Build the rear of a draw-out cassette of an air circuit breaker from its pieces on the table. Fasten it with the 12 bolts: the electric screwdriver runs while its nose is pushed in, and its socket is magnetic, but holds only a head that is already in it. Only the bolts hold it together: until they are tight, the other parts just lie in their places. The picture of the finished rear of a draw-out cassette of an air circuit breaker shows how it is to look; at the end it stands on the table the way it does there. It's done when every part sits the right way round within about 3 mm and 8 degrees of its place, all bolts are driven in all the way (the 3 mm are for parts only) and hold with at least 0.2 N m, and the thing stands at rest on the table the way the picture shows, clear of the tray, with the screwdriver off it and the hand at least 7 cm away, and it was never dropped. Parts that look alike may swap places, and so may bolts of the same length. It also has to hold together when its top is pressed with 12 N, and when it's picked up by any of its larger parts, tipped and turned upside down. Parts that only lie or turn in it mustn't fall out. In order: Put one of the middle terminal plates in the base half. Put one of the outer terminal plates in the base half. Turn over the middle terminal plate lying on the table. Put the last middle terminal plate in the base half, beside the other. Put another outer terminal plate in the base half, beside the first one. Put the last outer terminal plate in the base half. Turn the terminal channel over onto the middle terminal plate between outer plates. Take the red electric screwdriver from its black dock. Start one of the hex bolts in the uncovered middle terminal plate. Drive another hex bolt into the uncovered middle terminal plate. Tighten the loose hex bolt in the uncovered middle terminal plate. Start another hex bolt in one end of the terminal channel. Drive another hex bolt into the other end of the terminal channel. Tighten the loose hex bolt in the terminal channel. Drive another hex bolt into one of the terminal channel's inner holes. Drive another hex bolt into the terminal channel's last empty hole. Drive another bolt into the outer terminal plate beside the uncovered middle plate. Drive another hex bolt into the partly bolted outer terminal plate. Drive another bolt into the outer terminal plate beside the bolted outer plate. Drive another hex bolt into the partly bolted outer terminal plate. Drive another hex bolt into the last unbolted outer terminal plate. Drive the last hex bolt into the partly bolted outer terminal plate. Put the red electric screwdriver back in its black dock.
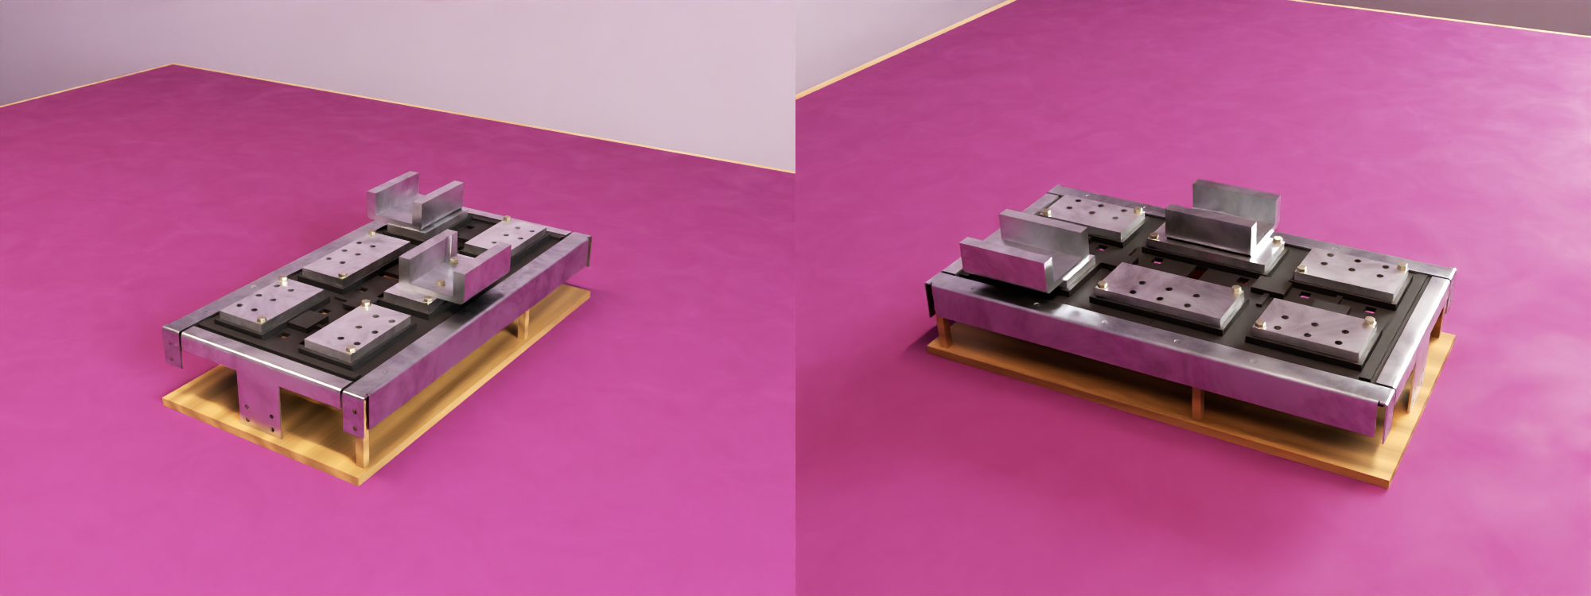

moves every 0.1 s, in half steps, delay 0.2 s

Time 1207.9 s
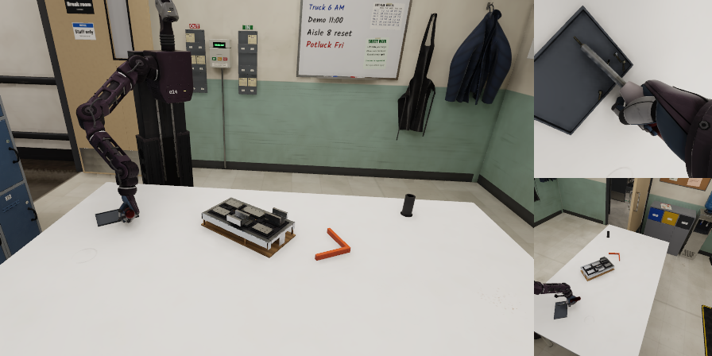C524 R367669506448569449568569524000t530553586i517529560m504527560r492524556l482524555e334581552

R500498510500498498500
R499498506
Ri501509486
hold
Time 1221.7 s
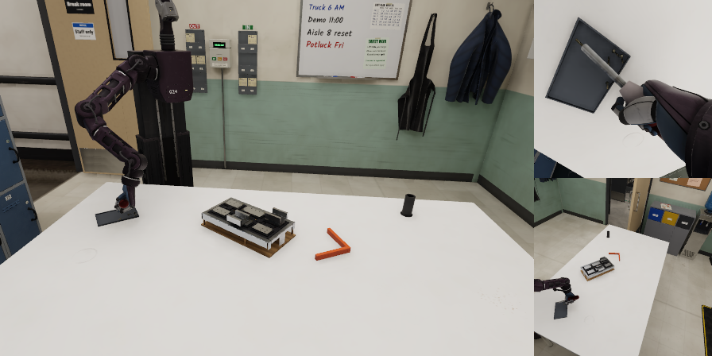C524 R362657507427552456559581498000t530553586i517529560m505527560r493524557l482524555e334578550

R543474508493486471500
R564470511490482476500
R586468515488476482500
R596466514486474485500
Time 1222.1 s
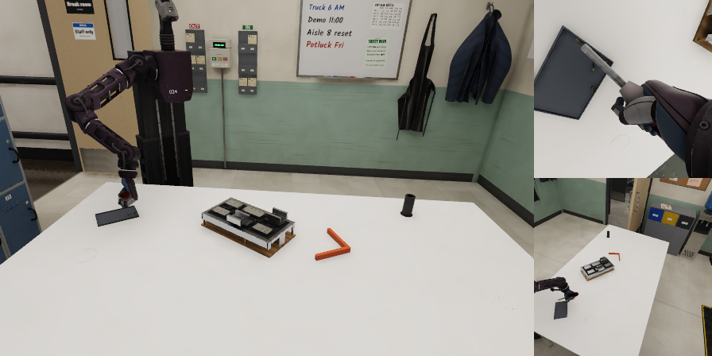C524 R368653507443564449575566499000t530553586i517529560m505527560r493524557l482524555e326572551

R601466511486472485500
R603468509486472485500
R605472508486472485500
R603472509486472485500
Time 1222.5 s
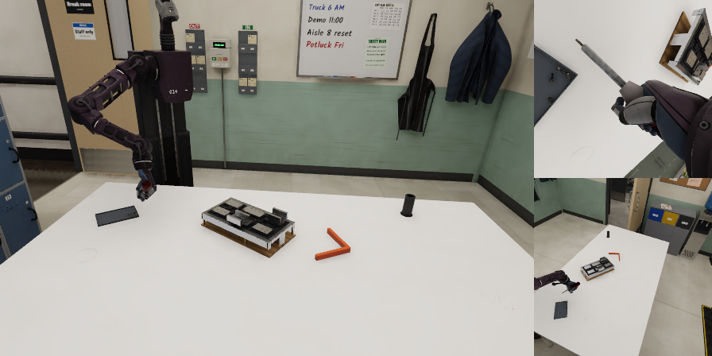C524 R388646509460564434581558508000t530553586i517529560m505527560r493524557l482524555e329574550

R599470509486472485500
R597468510486472483500
R597468510486474483500
R595468510486474485500i500509485l498510482
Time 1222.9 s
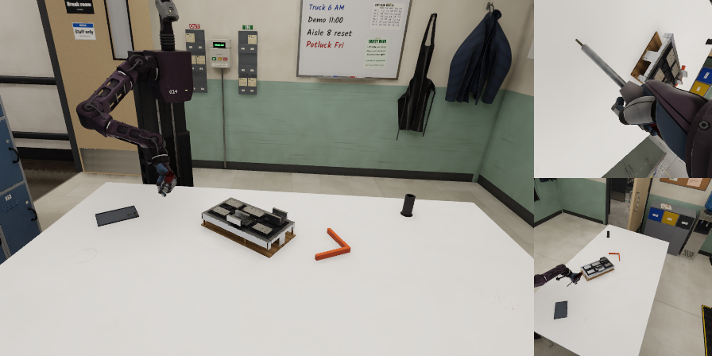C524 R409641511481559422584551518000t530553586i517529560m505527560r493524557l482524555e337578549

R595468510486472485500
R594468508486472485500
R597470510486472485500
R597468510486472485500e552502492
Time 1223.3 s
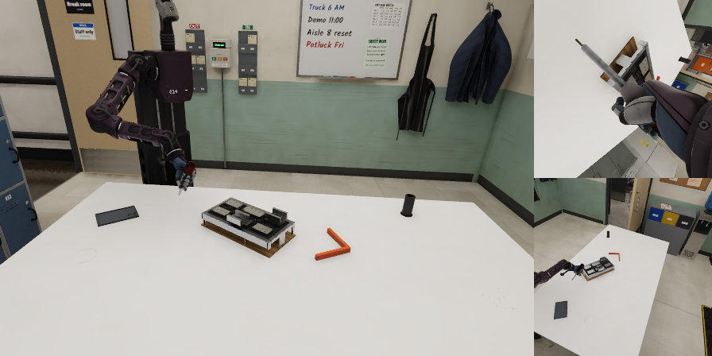C524 R429634512503552415585544530000t530553586i516529560m505527560r493524557l482524555e345581548

R595468512486472485500
R591468511486472485500l500511482
R591470511486472485500i501509486m499511490
R587474510486472485500
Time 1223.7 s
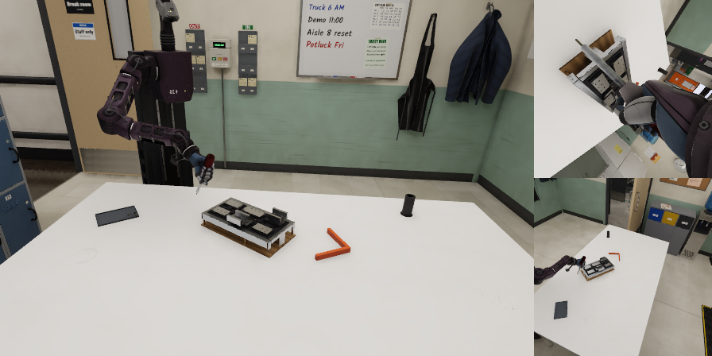C524 R449628514524542412582540541000t530553586i516529560m505527560r493524556l482524555e356582547

R587476510487474487500
R578480510489476488500
R565482507491480490500
R548490505494486491500
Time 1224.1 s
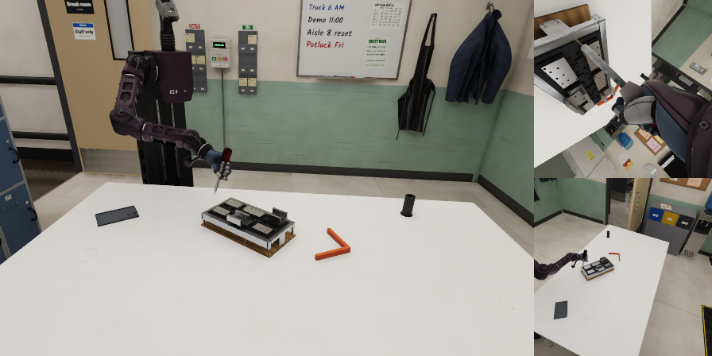C524 R468623515543530415577536552000t530553586i516529560m504528560r493524557l482524555e367582548

R530500503497490495500
R515510505
R505516505500496498500
R499520504
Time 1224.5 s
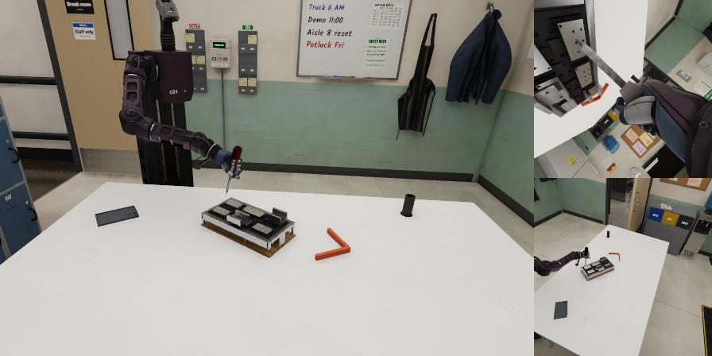C524 R477622516553524418574535558000t530553586i516529560m504528560r493524556l482524555e375582549

R497522503
R494516501
R497508503500500502500m500511490
hold
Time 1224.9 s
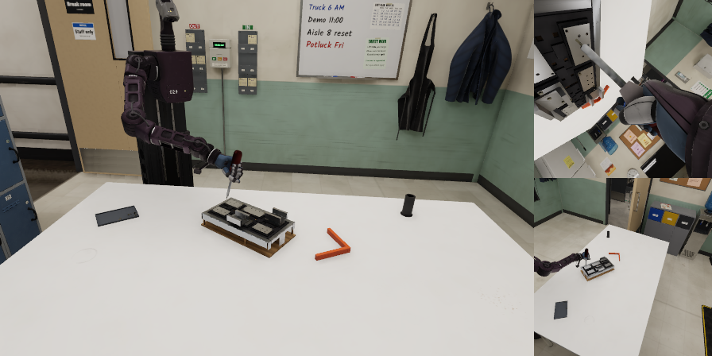C524 R477626516554523419573534559000t530553586i516529560m504528560r493524556l482524555e376585550

hold
Ri502509486
hold
R499498502
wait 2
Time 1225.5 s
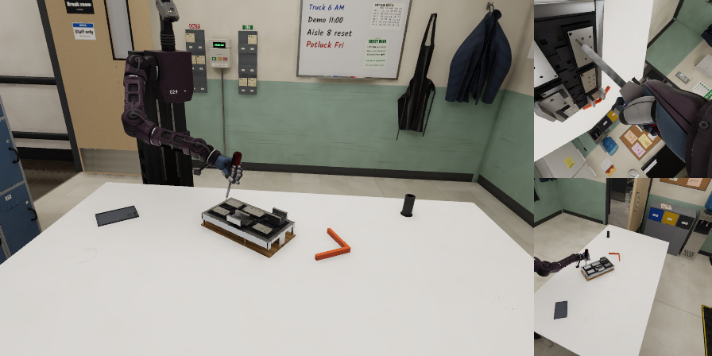C524 R477627516554523419573535559000t530553586i517529560m505528560r493524557l482524555e376585551

Ri501509486
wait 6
Rr498511489
hold
hold
hold
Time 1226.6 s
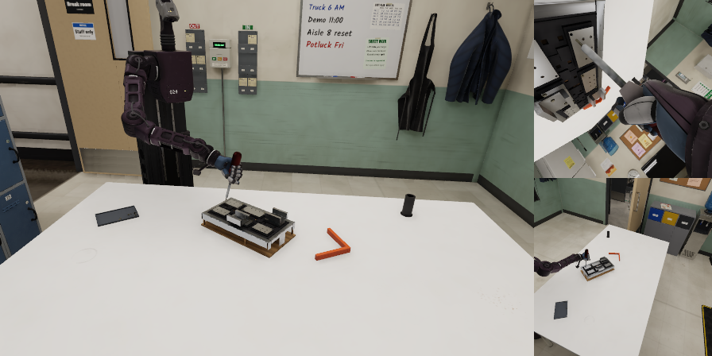C524 R476627516554523419573535559000t530553586i517529560m505528560r492524556l482524555e375585551

hold
hold
R501502504
R501506504
R501510504
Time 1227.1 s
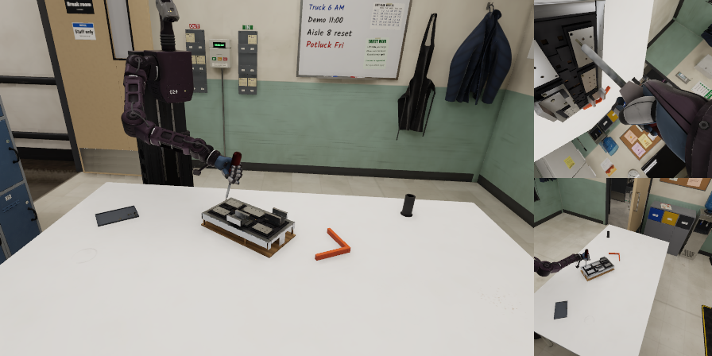C524 R476627516554523419573535559000t530553586i517529560m505528560r492524556l482524555e375585551

R499506504
R499504504500500500500
R499502504
R499502504
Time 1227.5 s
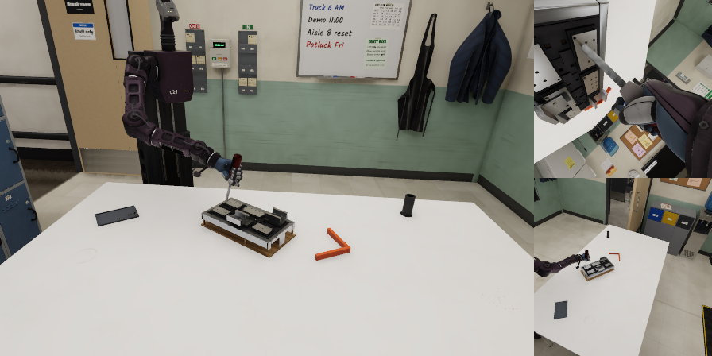C524 R476629516554523419573535559000t530553586i517529560m505528560r492524556l482524555e376586552

R499502504
R499504504
hold
R500502502r499512490
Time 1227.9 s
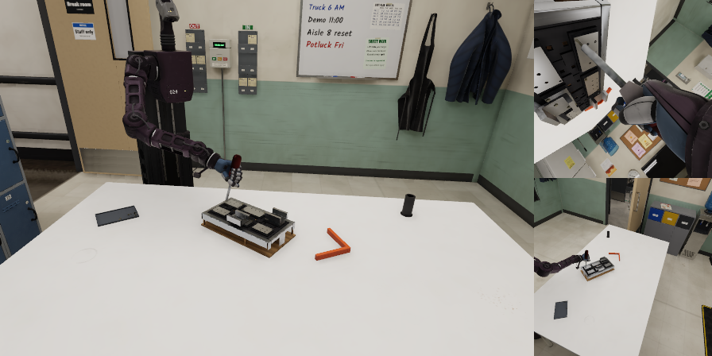C524 R476630516554523419573535559000t530553586i517529560m505528560r492524556l482524555e376587552

hold
R499498504
hold
R500498502r499511489
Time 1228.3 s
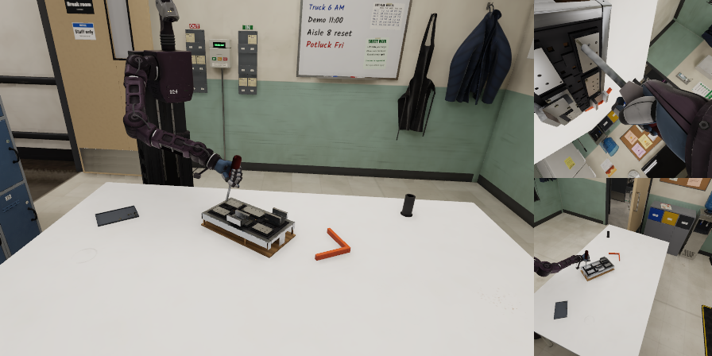C524 R476631516554523419573535559000t530553586i517529560m505528560r493524557l482524555e376587552

hold
hold
hold
Rl499511483
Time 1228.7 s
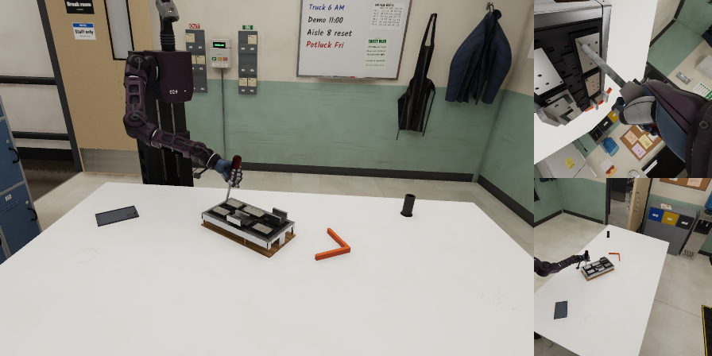C524 R476631516554523419573535559000t530553586i517529560m505528560r493524557l482524555e376587552

hold
Ri500510486
hold
hold
hold
hold
Ri501509486m500510490r498511489
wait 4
R501498504
R501500504498500500500
R503500505
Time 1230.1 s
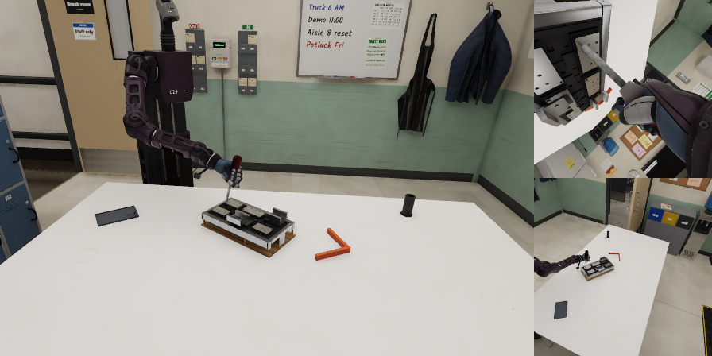C524 R476631516554523419573535559000t530553586i516529560m505528560r492524557l482524555e376587552

Ri502509486r499511489
Rl498510482
R504500501501500498500
hold
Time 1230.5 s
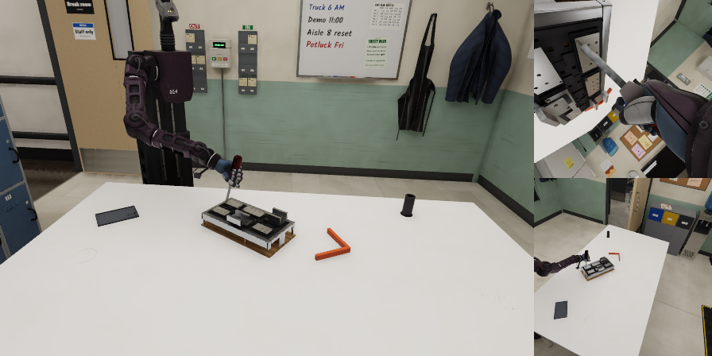C524 R477631516554523419573536558000t530553586i516529560m505528560r493524557l482524556e377587553

R505500503
R499498504500500490500
R489494505500500482500
R480492503500502473500l500510482
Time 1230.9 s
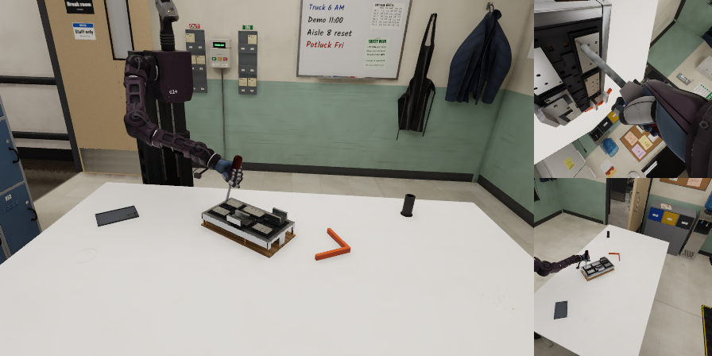C524 R477631516554523419573535559000t530553586i517529560m505527560r493524557l481524555e377587552

R478492501499502471500
R476492504497502472500i501510486
R476490504498502476500m499511490
R480494503500502482500
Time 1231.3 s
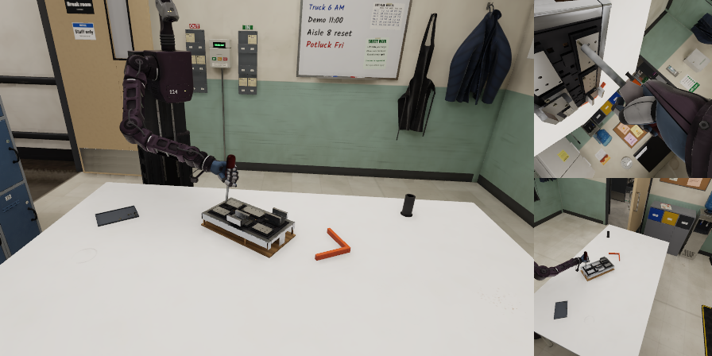C524 R473629516557515419577524559000t530553586i517529560m505527560r493524557l482524555e371594557

R486494501499500488500
Rl500511482
R499498502
hold
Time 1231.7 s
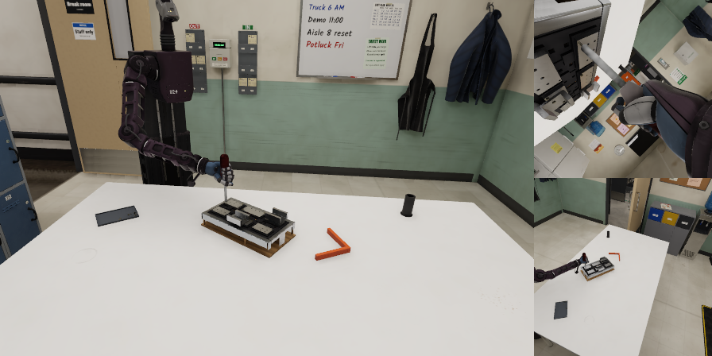C524 R469628516558508419580515559000t530553586i516529560m504528560r493524557l482524555e367600562

hold
hold
hold
Rl499510481
hold
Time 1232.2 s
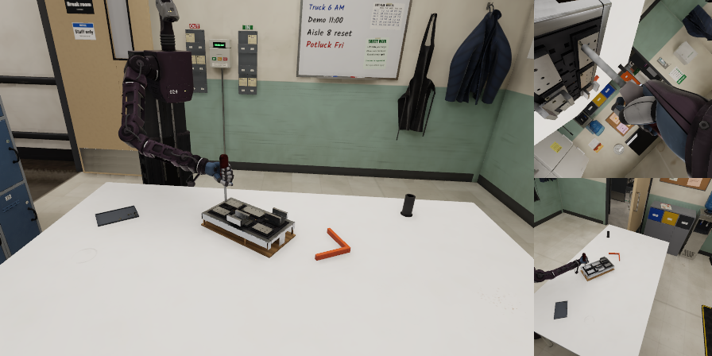C524 R469629516558508419580515558000t530553586i516529560m504528560r493524557l482524555e367601563

hold
hold
hold
Rm500510490
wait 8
R500500502
hold
R502500501
hold
R503498503l500511482
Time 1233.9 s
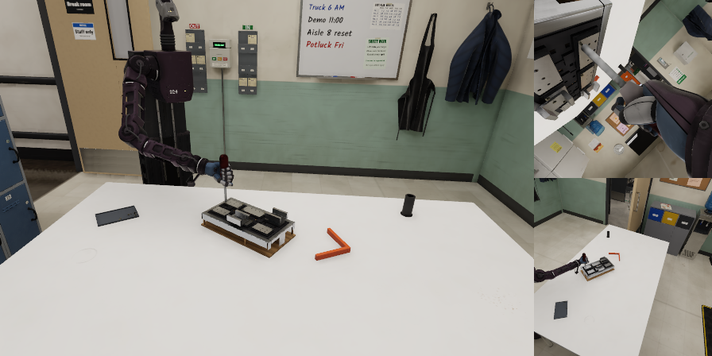C524 R469629516558508419580515558000t530553586i516529560m505527560r493524556l482524555e367601563

R501498504
R499498504
hold
R499498502
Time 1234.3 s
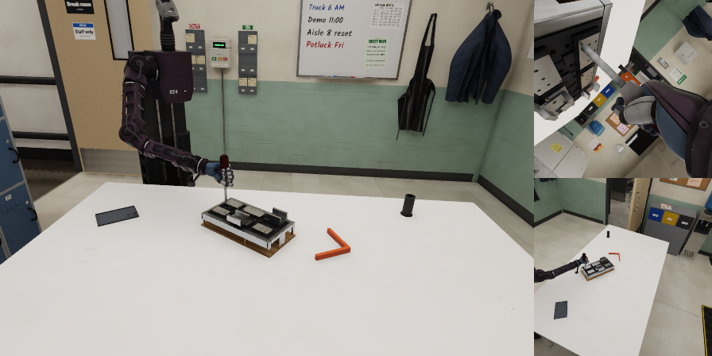C524 R469629516558508419580515558000t530553586i516529560m505527560r493524556l482524555e367601563

R499500502
R498500500
R500500500
R502500501
Rm500511490
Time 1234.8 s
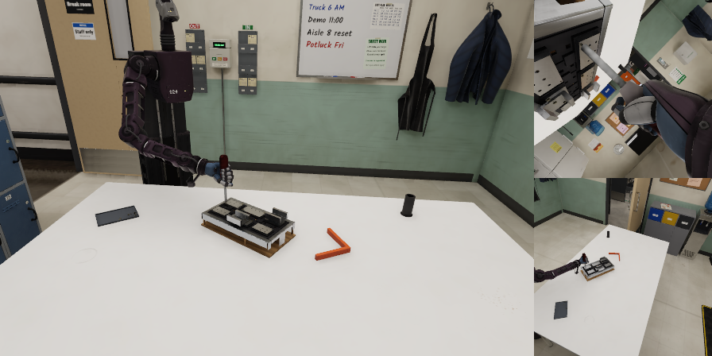C524 R469629516558508419580515558000t530553586i516529560m505527560r493524556l482524555e367601563

hold
R500498502l499510482
hold
hold
Ri501510487
